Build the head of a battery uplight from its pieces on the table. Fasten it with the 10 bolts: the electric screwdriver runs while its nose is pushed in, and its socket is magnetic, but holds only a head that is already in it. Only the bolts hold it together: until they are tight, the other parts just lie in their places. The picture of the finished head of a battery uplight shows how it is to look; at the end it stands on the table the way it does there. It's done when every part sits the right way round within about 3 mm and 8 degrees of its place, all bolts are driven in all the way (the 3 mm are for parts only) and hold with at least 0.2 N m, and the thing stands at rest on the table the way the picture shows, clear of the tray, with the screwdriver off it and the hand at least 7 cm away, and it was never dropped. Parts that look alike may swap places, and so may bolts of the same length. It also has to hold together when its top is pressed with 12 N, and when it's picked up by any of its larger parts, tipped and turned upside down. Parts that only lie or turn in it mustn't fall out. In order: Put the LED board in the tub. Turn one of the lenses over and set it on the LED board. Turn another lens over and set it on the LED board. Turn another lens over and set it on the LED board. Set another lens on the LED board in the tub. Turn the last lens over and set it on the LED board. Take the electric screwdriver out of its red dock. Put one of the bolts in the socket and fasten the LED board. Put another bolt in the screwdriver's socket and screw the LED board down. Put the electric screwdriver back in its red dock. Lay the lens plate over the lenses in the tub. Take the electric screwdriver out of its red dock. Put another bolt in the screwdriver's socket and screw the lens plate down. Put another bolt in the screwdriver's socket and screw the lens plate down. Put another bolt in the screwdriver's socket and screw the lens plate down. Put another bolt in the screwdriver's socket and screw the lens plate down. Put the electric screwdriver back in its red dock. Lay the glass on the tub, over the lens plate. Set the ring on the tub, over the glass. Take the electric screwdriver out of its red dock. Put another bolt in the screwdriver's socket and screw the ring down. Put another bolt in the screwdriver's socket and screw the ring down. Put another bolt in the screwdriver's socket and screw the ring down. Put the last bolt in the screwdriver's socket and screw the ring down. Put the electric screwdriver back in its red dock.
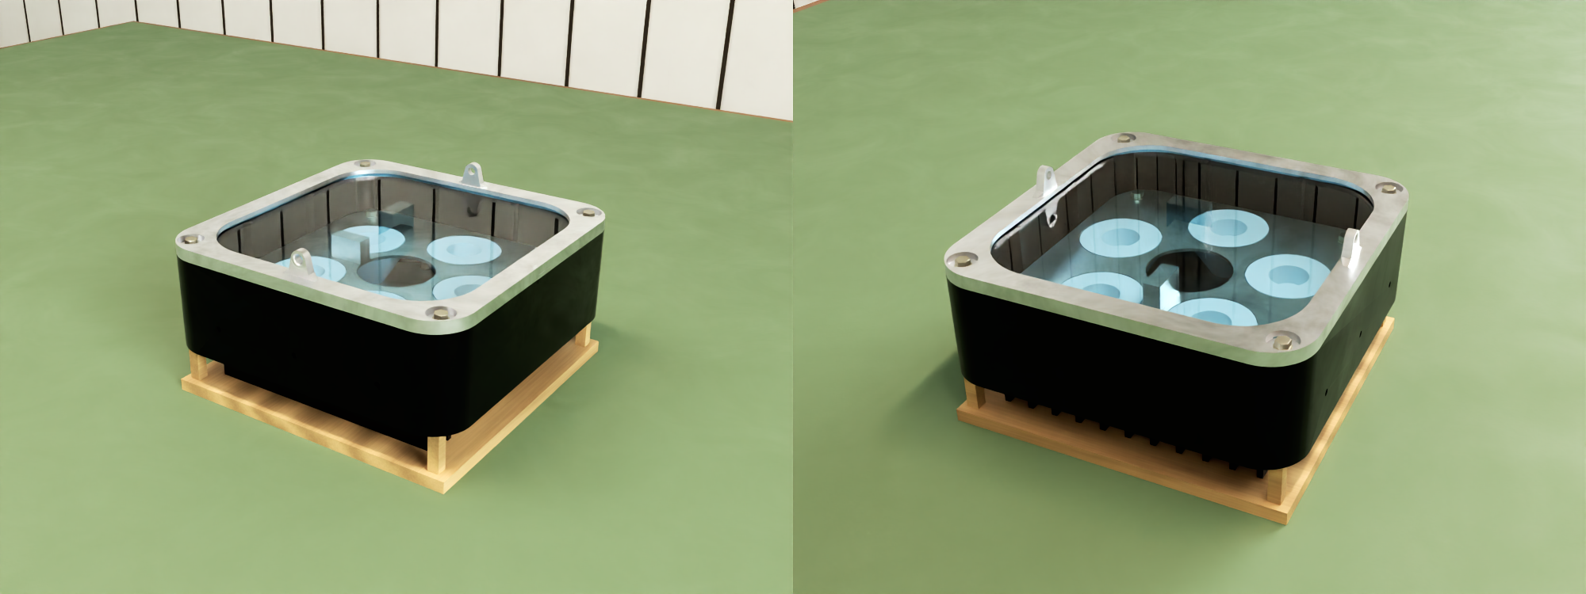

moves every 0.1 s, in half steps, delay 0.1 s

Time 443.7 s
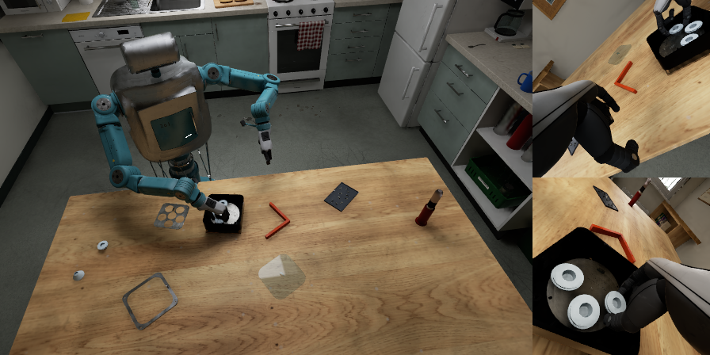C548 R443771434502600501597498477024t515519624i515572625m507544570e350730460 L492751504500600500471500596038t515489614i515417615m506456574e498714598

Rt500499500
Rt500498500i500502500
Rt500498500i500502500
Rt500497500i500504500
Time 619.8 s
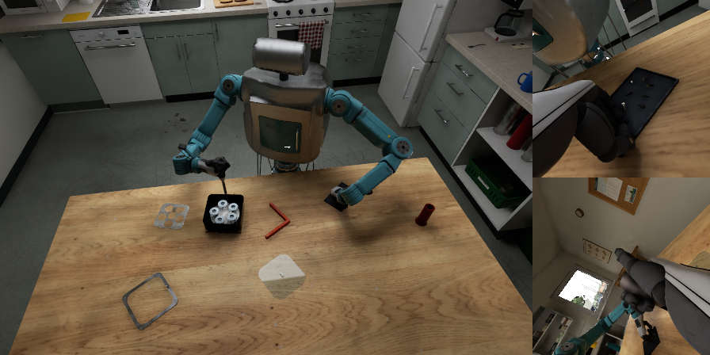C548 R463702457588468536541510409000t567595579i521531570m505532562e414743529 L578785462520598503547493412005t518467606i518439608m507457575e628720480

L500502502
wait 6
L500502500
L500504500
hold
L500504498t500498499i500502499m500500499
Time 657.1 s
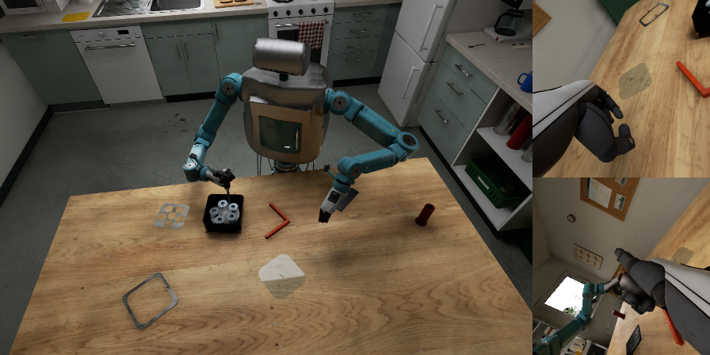C548 R465726463592470526530509405000t566595579i521530570m505532561e417751545 L551750420499600500556500583005t518467606i518438608m506457574e629710474

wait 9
R502500500
R502504500
R502506499
R502506499
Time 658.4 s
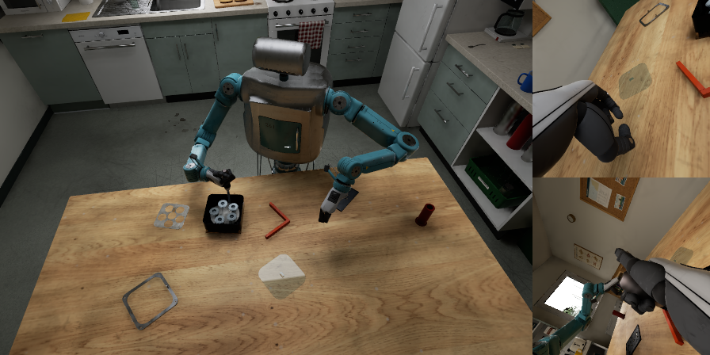C548 R465726463592470526530509405000t566595579i521530570m505532561e417751545 L551750420499600500556500583005t518467606i518438608m506457574e629710474

R502504500
R502502500
R502500499
hold
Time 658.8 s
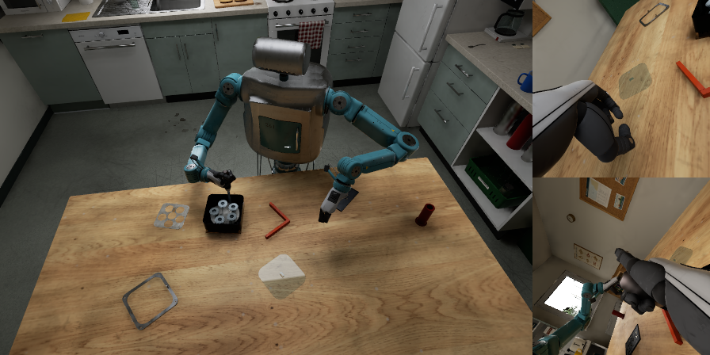C548 R466727463592470527530509405000t566595579i521530570m505532561e418751545 L551750420499600500556500583005t518467606i518438608m506457574e629710474

R502500500
R501500502
R499500504
hold
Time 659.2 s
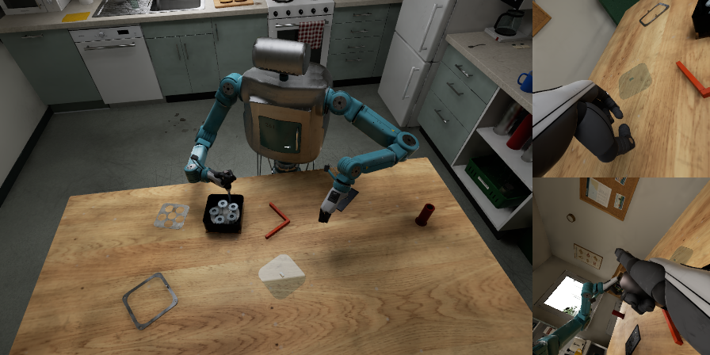C548 R466727463592470527530509405000t566595579i521530570m505532561e418751545 L551750420499600500556500583005t518467606i518438608m506457574e629710474

R498500500
hold
R500502498
hold
R502502500
hold
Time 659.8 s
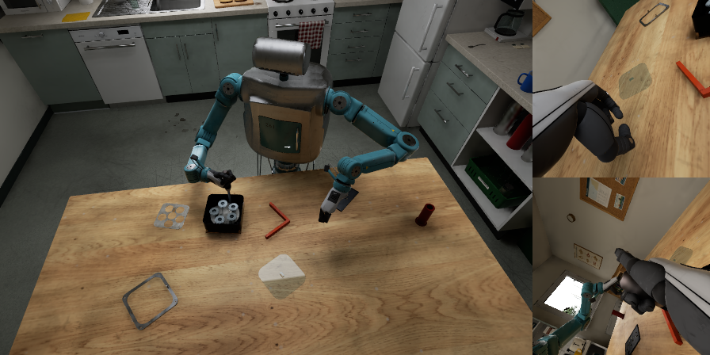C548 R466727463592470527530509405000t567595579i521530570m505532561e418751544 L551750420499600500556500583005t518467606i518438608m506457574e629710474

R500504500
hold
hold
hold
hold
hold
hold
R498502500
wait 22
R500500500
R498496500
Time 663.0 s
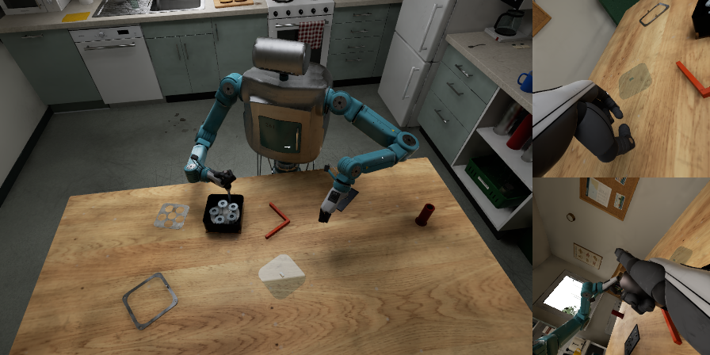C548 R466727463592471527530509405000t567595579i521530570m505532561e417751545 L551750420499600500556500583005t518467606i518438608m506457574e629710474

R498494500
R498492500
hold
hold
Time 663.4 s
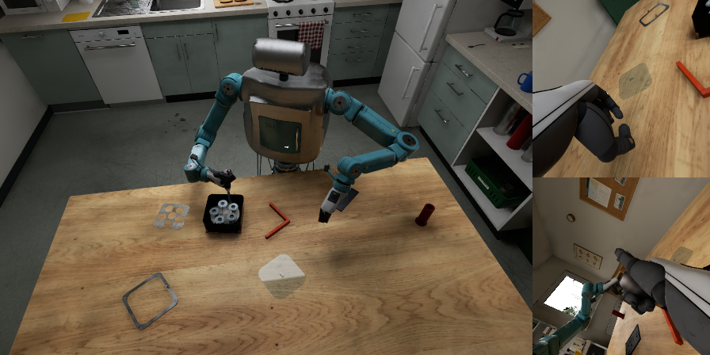C548 R466727463592470526530509405000t566595579i521530570m505532561e417751545 L551750420499600500556500583005t518467606i518438608m506457574e629710474

R500498500
hold
hold
hold
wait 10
